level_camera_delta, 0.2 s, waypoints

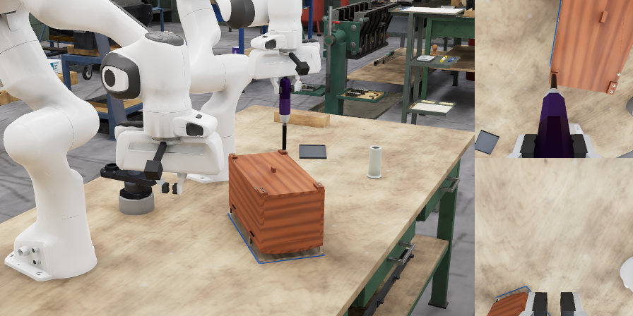R -129 457 1205, 0 100 0, -98 0 20, 11. L 124 400 1788, 1 100 -2, -91 0 -41, 28. Camera 757, 0 32 95, 100 1 0

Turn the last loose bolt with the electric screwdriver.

R500500500499498500500 L498508502501499501490
